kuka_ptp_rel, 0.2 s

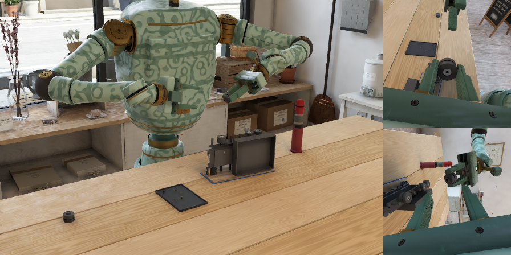R joints 44 64 -46 118 153 -55 23, 409 -127 264, 1 98 -20, -12 20 97, 49. L joints 83 47 -84 118 121 -41 -35, 423 5 248, -2 -88 -48, -99 8 -11, 29. Torso joints 297. Base. Camera 1655 -979 680, -78 53 -32, 56 83 1

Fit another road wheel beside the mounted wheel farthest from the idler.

R: PTP_REL {A1 2.31, A2 4.83, A3 -0.42, A4 -3.75, A5 -0.06, A6 -8.47, A7 3.07}
R: GRIP(45.9)
L: PTP_REL {A1 10.53, A2 -7.90, A3 -7.73, A4 -4.24, A5 -4.67, A6 -10.74, A7 16.04}
L: GRIP(0.2)
